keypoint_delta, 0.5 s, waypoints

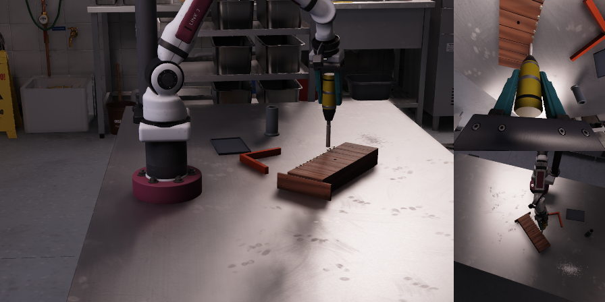R 266 431 1799, 13 96 25, -89 1 45, 37. Camera 621, 0 30 95, 100 1 0

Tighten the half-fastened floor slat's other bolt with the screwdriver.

R500506501492501504509501495
